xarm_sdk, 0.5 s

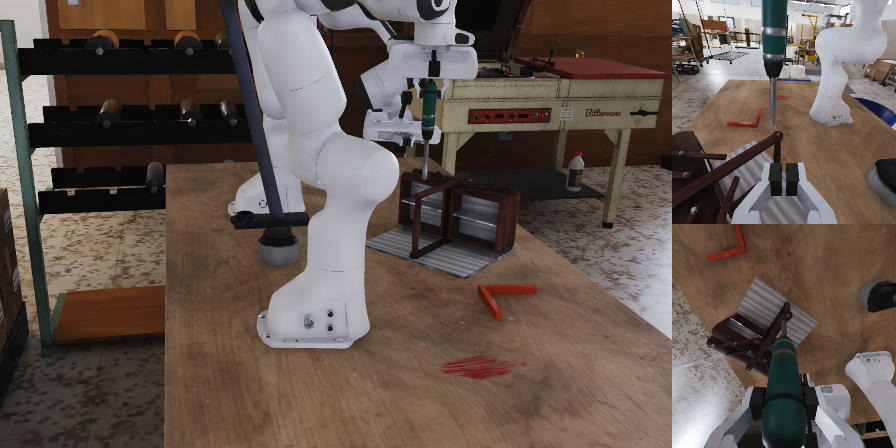R 339 -60 410, 1 0 -100, -95 30 -1, 31. L 334 74 264, -11 -98 -17, -99 10 6, 3. Camera -230 -1581 674, 22 91 -34, 98 -22 3
right.set_servo_cartesian([339.0, -60.1, 410.3, -179.6, 0.0, -107.4])
right.set_gripper_position(324)
left.set_servo_cartesian([334.2, 74.5, 264.2, 160.2, -79.7, -76.3])
left.set_gripper_position(34)

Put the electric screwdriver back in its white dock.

right.set_servo_cartesian([390.6, -11.9, 420.0, -179.5, 0.0, -117.9])
right.set_gripper_position(4)
left.set_servo_cartesian([401.5, 88.9, 314.6, 24.3, -85.2, 42.5])
left.set_gripper_position(636)
